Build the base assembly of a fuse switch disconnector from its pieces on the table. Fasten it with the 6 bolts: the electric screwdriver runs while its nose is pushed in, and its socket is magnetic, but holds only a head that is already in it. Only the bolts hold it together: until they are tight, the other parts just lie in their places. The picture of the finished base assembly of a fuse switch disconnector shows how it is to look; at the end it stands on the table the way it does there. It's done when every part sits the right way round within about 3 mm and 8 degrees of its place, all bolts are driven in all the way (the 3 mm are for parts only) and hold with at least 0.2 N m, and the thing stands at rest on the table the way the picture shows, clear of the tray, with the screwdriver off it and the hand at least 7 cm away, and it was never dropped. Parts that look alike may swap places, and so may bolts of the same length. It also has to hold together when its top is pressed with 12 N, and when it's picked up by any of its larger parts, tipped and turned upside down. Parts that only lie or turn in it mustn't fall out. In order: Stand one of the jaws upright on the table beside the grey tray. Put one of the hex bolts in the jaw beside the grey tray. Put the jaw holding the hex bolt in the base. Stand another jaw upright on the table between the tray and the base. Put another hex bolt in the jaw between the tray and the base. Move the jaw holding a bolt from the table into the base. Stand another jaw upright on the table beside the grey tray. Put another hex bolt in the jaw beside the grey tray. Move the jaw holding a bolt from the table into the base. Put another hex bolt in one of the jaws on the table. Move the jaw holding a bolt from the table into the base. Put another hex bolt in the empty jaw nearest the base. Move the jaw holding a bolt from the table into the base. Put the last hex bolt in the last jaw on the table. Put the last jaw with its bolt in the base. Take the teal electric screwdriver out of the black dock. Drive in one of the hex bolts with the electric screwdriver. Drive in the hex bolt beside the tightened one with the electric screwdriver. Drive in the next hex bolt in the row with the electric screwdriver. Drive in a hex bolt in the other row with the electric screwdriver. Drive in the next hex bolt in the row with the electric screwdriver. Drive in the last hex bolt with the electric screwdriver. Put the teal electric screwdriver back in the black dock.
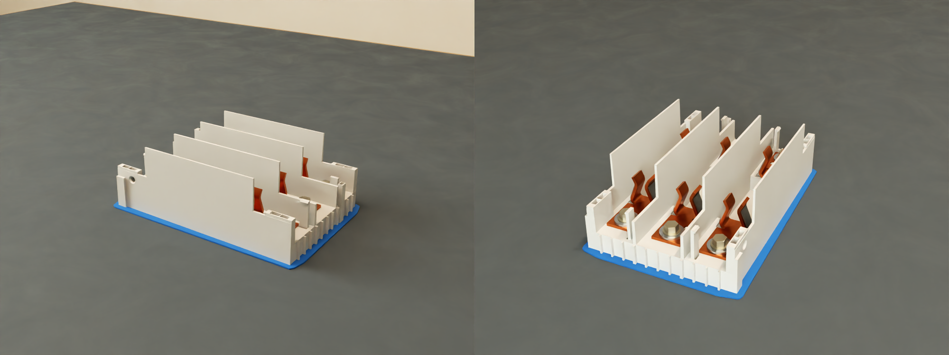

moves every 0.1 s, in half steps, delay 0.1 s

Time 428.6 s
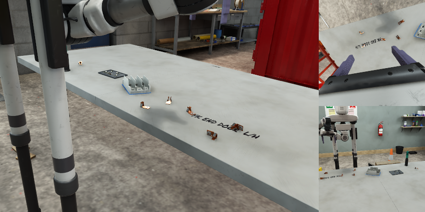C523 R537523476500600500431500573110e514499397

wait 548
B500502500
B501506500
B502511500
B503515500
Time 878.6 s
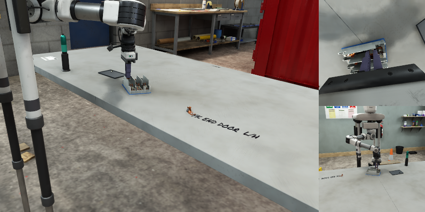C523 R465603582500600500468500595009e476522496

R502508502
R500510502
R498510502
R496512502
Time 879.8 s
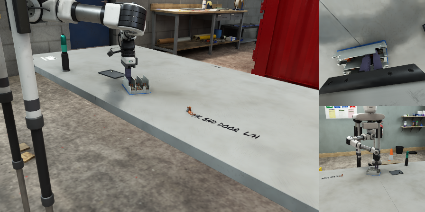C523 R465610583501600500467500595009e476525497

hold
hold
R504504502
hold
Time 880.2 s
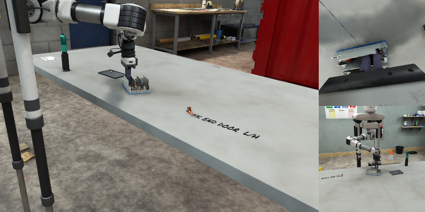C523 R465610583501600500467500594009e476526497

R502506504
R500506504
R500506502
hold
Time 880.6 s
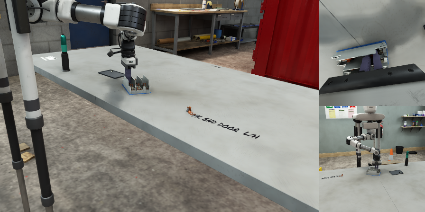C523 R465610583501600500467500595009e476525497

R500506500
hold
R500504500
hold
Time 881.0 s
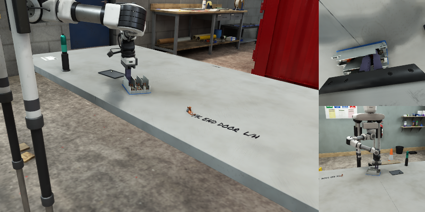C523 R465610583501600500467500595009e476525497

hold
hold
hold
hold
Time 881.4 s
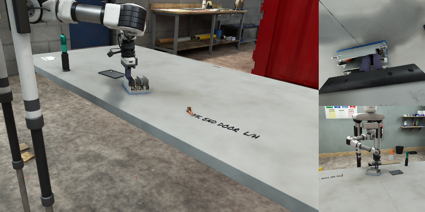C523 R465610583501600500467500595009e476525497

hold
hold
hold
hold
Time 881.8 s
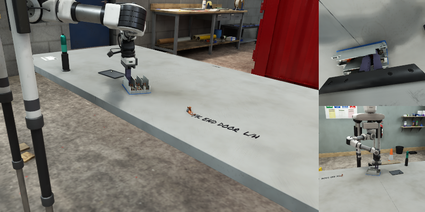C523 R465610583501600500467500595009e476525497

hold
hold
hold
hold
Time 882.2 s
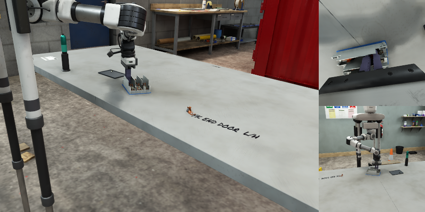C523 R465610583501600500467500595009e476525497

hold
hold
hold
hold
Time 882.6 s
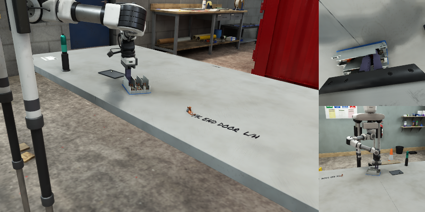C523 R465610583501600500467500595009e476525497

hold
hold
hold
hold
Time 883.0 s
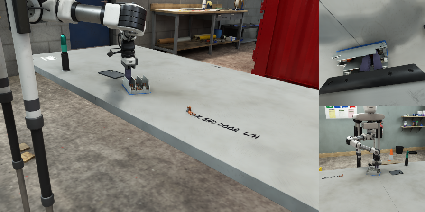C523 R465610583501600500467500595009e476525497

hold
hold
hold
hold
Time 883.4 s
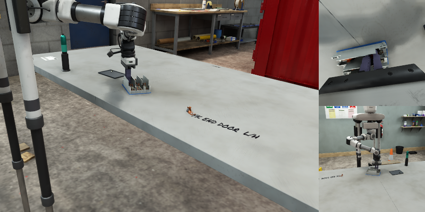C523 R465610583501600500467500595009e476525497

hold
hold
hold
hold
hold
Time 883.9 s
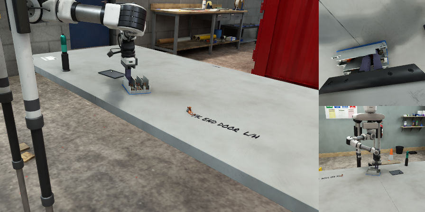C523 R465610583501600500467500595009e476525497

hold
hold
hold
hold
hold
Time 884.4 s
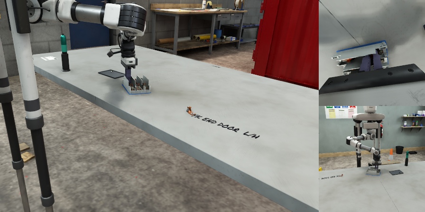C523 R465610583501600500467500595009e476525497

hold
hold
hold
hold
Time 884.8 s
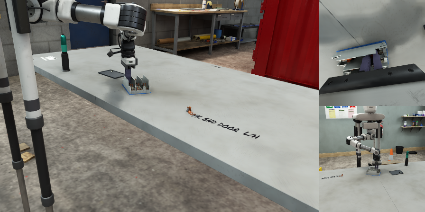C523 R465610583501600500467500595009e476525497

hold
hold
hold
hold
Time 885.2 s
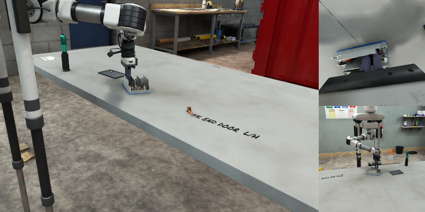C523 R465610583501600500467500595009e476525497

hold
hold
hold
hold
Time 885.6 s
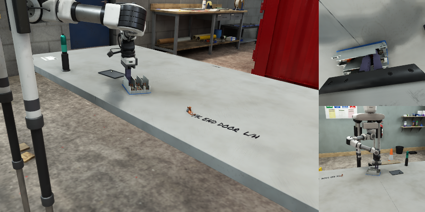C523 R465610583501600500467500595009e476525497

hold
hold
hold
hold
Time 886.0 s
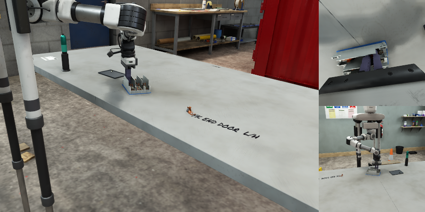C523 R465610583501600500467500595009e476525497

hold
hold
hold
hold
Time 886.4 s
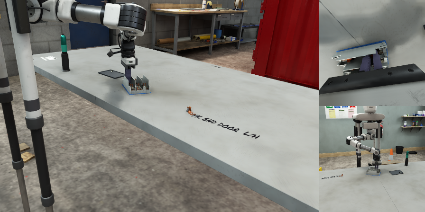C523 R465610583501600500467500595009e476525497

hold
hold
hold
hold
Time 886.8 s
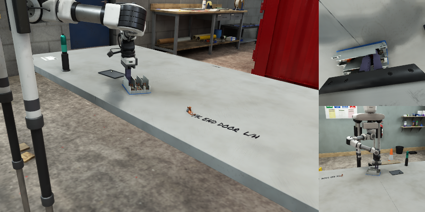C523 R465610583501600500467500595009e476525497

hold
hold
hold
hold
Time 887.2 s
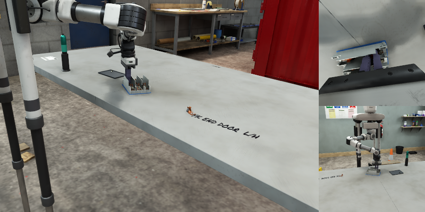C523 R465610583501600500467500595009e476525497

hold
hold
hold
hold
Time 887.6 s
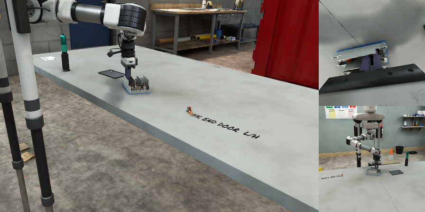C523 R465610583501600500467500595009e476525497

R500504500500500500514
R500504500500500500505
hold
hold
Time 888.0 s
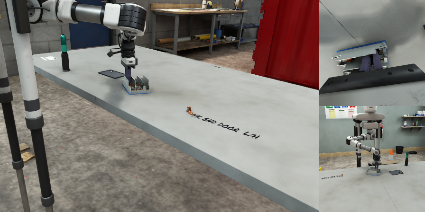C523 R465610583501600500467500595009e476525497

hold
hold
R500498500
R500496500
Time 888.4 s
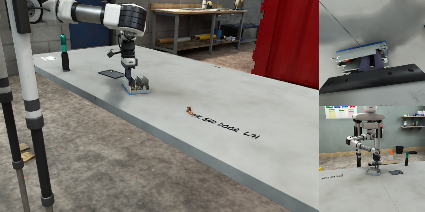C523 R465610583501600500467500595014e476526497

R502492500
R500480500
R498466498
R496454502500504498500
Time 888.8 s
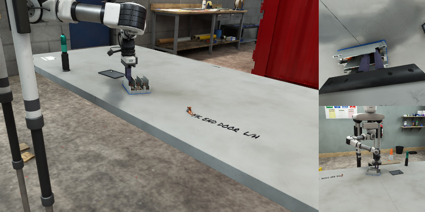C523 R465606583501600500467500595014e476523496

R494448508502506498505
R493458518502514496500
R489474529502524494500
R486492537502530492500e510506540
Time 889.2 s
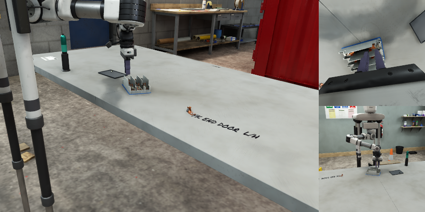C523 R463598586504600501477500597019e477519499

R484502539501534490497
R482508541501536488500
R482508541501538488500
R482506541501538488500
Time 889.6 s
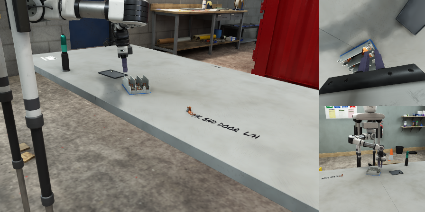C523 R460599594512599500502500600016e479521510

R482504541499538488500
R480504543497536488500
R480504543497536488500
R482506543497536488500
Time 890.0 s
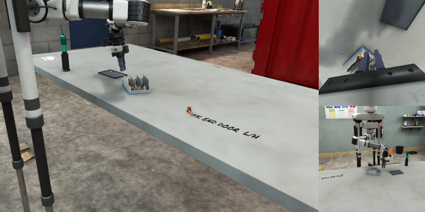C523 R456600603520598495528500596016e479522525

R484504541497536490500
R484504541495536490500
R482502541495538490500
R480504541493538490500
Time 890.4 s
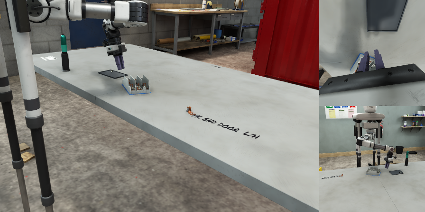C523 R452600611524596486552499585016e477524540

R480506541493536490500
R482506541491536490500
R482504541492536492500
R482504541492536492500
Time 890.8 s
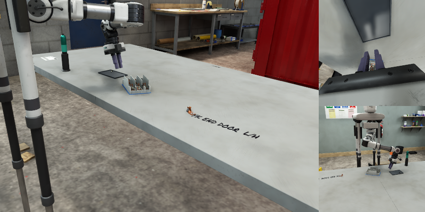C523 R448601620525593474573500568016e471526556

R480506539492536492500e468494568
R480506539492536492500
R482504541492536494500e461492564
R484504541490538495500e457488562
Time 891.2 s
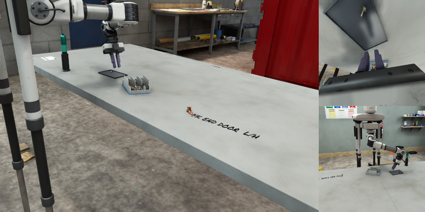C523 R444602628521590462588500547016e464526569

R484506539490538495500
R484508539490536497500e455504556
R484504539490536497500e453498555
R482504541490536497500
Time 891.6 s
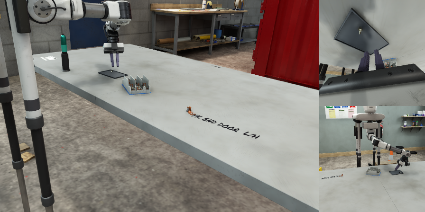C523 R441604636512586450597499522016e454525582

R480504543490536499500
R482506541490536499500
R482508539490536499500
R482512533490532501500e434528544
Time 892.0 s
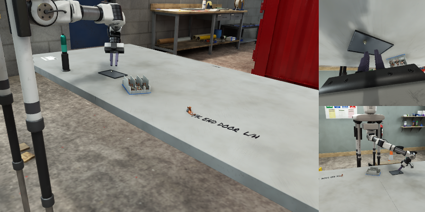C523 R437605645499582442600499496016e443531592

R483518525492524500500
R489524511496516500500
R494524500
R500514498500502500500
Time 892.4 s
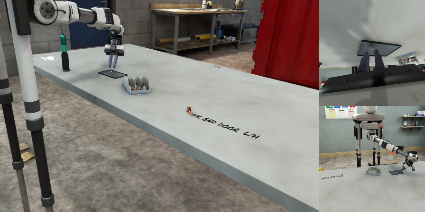C523 R435609648490579440599499483016e434536596

hold
hold
hold
hold
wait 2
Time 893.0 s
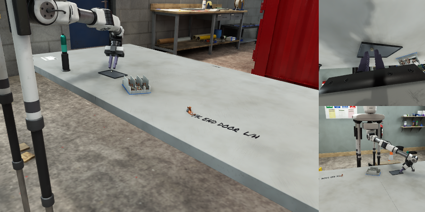C523 R435609648491579440599499483016e434537596

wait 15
R500502498
R500504498
R502508492500502500500
R501512488
R501514488
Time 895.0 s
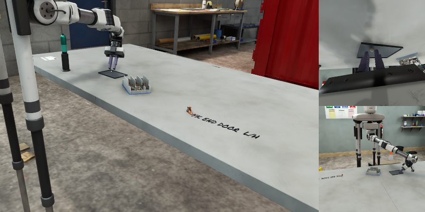C523 R435611646490579440598499483016e436537595

R499512490
R500508494
hold
R500500500
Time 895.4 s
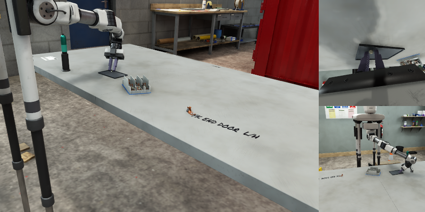C523 R435613645490579440598499483016e437537594

R500500500500500500484
hold
hold
hold
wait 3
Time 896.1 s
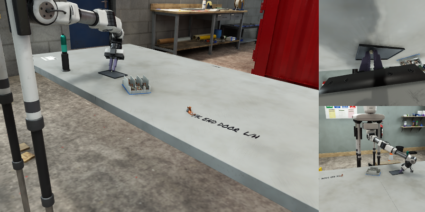C523 R435613645490579440598499483010e437538594

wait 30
R500498500
R500490500
R504480498502500500500
R511462489504500500500
R521446475506502500500
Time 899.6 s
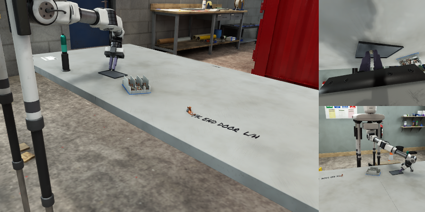C523 R436609644490580441599499483010e441534592

R532434460510502499500
R541434446512500499500
R546450431514500499500
R552468423516502497500
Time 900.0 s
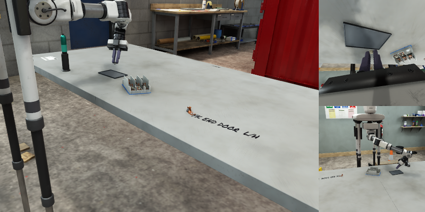C523 R443597634491585448598500483010e459523577

R556484419518502497500
R560490417520502497500
R563496413522502497500
R567498410522502497500
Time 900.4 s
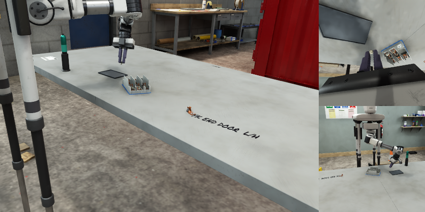C523 R456594617493592461598499481010e473516553

R565502410520500497500
R561504413520500497500
R561502413520500497500
R561498413520502497500
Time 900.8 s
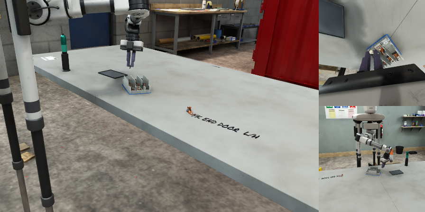C523 R469595598495597475598500481010e478512526

R562498415520502495500
R560502417520502495500
R561504413522500495500
R563502409522500497500
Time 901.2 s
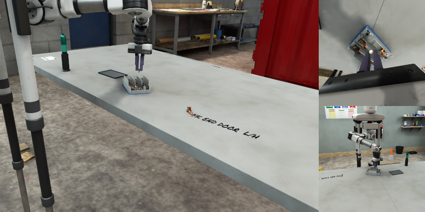C523 R481595581498599490598500480010e476510500

R563500411520502497500
R562500415520502495500
R564502415520502495500e450520392
R563504411522500495500
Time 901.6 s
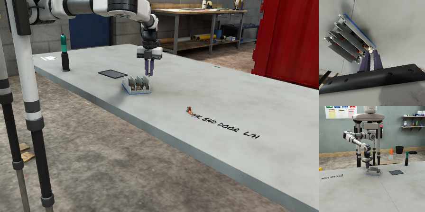C523 R494595563501600505598500479010e468512476

R561502411522500495500
R559498413522502495500
R559498413520502495500
R561498413520502495500
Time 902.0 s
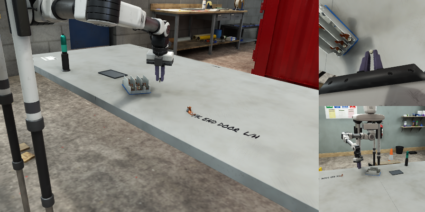C523 R507595544505598520598500478010e456518459

R561500411520500495500
R561500411522502495500
R561500411522502495500
R564500415522502495500
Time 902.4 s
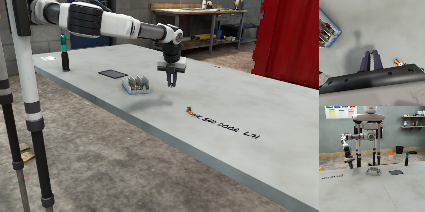C523 R519595526508593535597500478010e446525449

R564506417520500495500
R562516421518500497500
R554538427516502497500
R545556440516502497500
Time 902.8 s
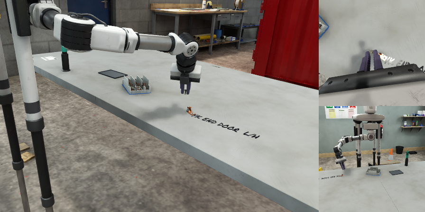C523 R532598510510588547597501477010e443535448

R530564454512500499500
R516558471506500500500
R507542486502500500500
R504524494
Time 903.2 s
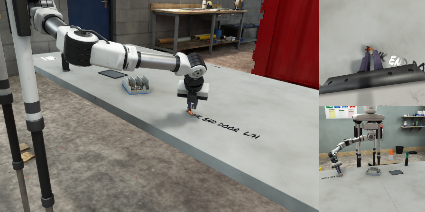C523 R536610503510585552597502477010e444544451

R500510498
hold
R500500500
hold
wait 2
